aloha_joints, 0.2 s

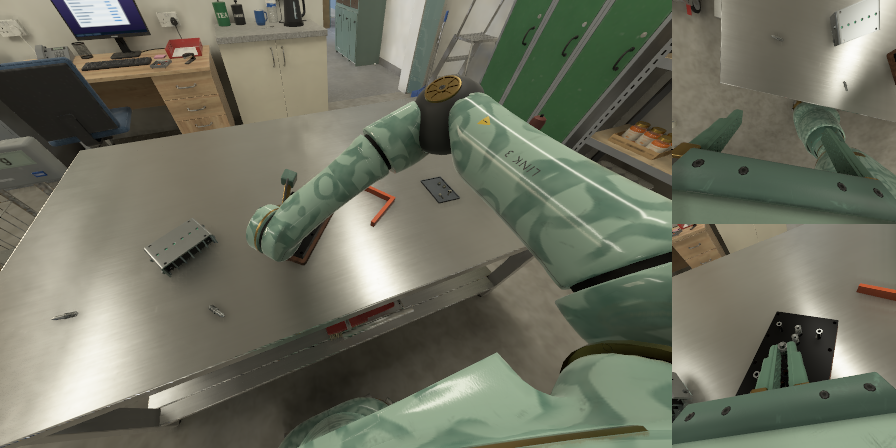R joints 109 8 -121 104 70 -103 157, 586 -55 101, 79 -20 -58, -25 -97 0, 11. L joints 21 125 8 112 164 -111 59, 377 409 352, 0 0 -100, 0 -100 0, 110. Torso joints 236. Base. Head -20 50. Camera 184 -26 505, 60 -22 -77, -34 -94 0
[0.358, 2.173, 0.137, 1.953, 2.864, -1.941, 1.022, 1.00, 1.894, 0.144, -2.118, 1.810, 1.226, -1.795, 2.746, 0.10, 0.236, 0.000, 0.000, 0.000, -0.350, 0.871]

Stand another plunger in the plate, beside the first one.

[0.353, 2.171, 0.139, 1.953, 2.861, -1.938, 1.021, 1.00, 1.820, 0.158, -2.084, 1.788, 1.166, -1.834, 2.730, 0.00, 0.237, 0.000, 0.000, 0.000, -0.350, 0.871]
